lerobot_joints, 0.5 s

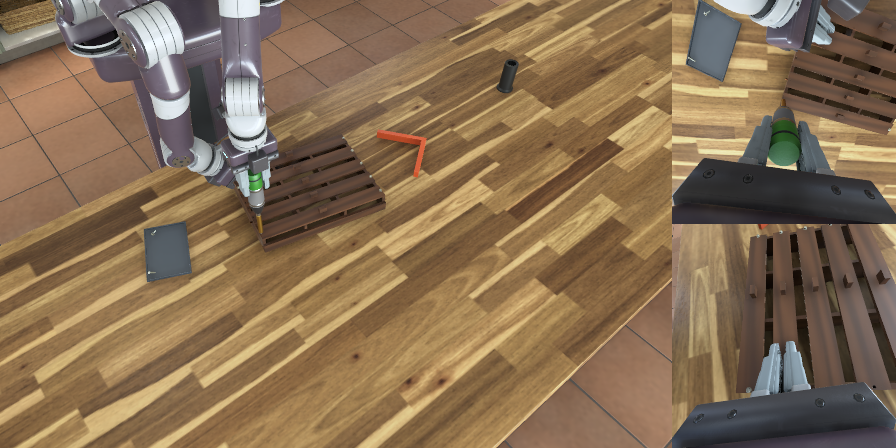R joints -10 55 43 94 113 46 -17, 316 8 61, 0 67 -74, 100 0 0, 8. L joints -29 47 16 77 2 42 28, 464 -45 202, -4 0 -100, 0 100 0, 33. Torso joints 801. Base. Camera 1205 -315 1022, -54 34 -77, 52 85 1
{"right_j1.pos": -10.5, "right_j2.pos": 54.9, "right_j3.pos": 43.2, "right_j4.pos": 94.1, "right_j5.pos": 112.7, "right_j6.pos": 45.9, "right_j7.pos": -17.0, "right_grip.pos": 9, "left_j1.pos": -29.4, "left_j2.pos": 47.3, "left_j3.pos": 16.3, "left_j4.pos": 76.7, "left_j5.pos": 2.0, "left_j6.pos": 41.8, "left_j7.pos": 27.6, "left_grip.pos": 35, "t1.pos": 801.3, "forward.pos": 0.0, "left.pos": 0.0, "turn_left.pos": 0.0}

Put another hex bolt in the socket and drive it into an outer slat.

{"right_j1.pos": -10.6, "right_j2.pos": 55.6, "right_j3.pos": 43.1, "right_j4.pos": 93.5, "right_j5.pos": 112.8, "right_j6.pos": 45.7, "right_j7.pos": -16.9, "right_grip.pos": 10, "left_j1.pos": -29.5, "left_j2.pos": 47.6, "left_j3.pos": 16.4, "left_j4.pos": 76.5, "left_j5.pos": 1.8, "left_j6.pos": 41.2, "left_j7.pos": 27.8, "left_grip.pos": 0, "t1.pos": 801.0, "forward.pos": 0.0, "left.pos": -0.1, "turn_left.pos": 0.0}
